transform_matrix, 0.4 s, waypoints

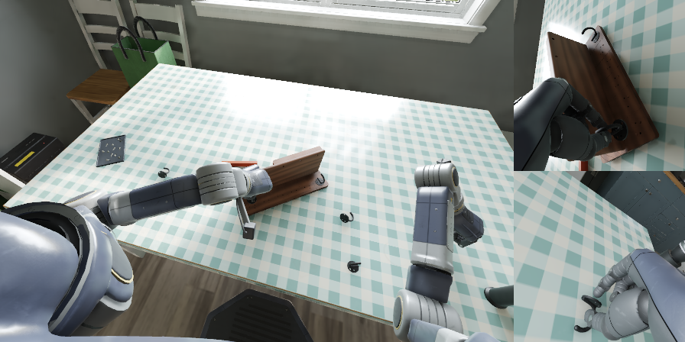R 459 -447 30, -4 -13 -99, -27 -95 14, 8, tips 15 30 125, 16 63 125, 6 44 74, -10 40 66, -21 40 59. L 402 116 95, 21 31 -93, -69 72 8, 0, tips 15 -40 124, 16 -54 126, 7 -43 71, -10 -41 63, -21 -39 57. Base. Head 15 53. Camera 105 19 623, 58 16 -80, 26 -97 0
right matrix: 0.961 -0.273 -0.037 0.459 -0.275 -0.952 -0.132 -0.447 0.001 0.137 -0.991 0.030; gripper: 0.008; thumb: 0.015 0.030 0.125; index: 0.016 0.063 0.125; middle: 0.006 0.044 0.074; ring: -0.010 0.040 0.066; little: -0.021 0.040 0.059
left matrix: -0.691 -0.690 0.215 0.402 -0.623 0.719 0.306 0.116 -0.366 0.078 -0.927 0.095; gripper: 0.000; thumb: 0.015 -0.040 0.124; index: 0.016 -0.054 0.126; middle: 0.007 -0.043 0.071; ring: -0.010 -0.041 0.063; little: -0.021 -0.039 0.057
base: 0.000 0.000 0.000
head: 0.263 0.926

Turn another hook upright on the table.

right matrix: 0.962 -0.272 -0.037 0.459 -0.275 -0.952 -0.132 -0.447 0.000 0.137 -0.991 0.030; index: 0.015 0.064 0.125; middle: 0.006 0.044 0.073
left matrix: -0.686 -0.696 0.213 0.402 -0.629 0.714 0.307 0.115 -0.365 0.077 -0.928 0.060; thumb: 0.015 -0.042 0.124; index: 0.017 -0.053 0.126
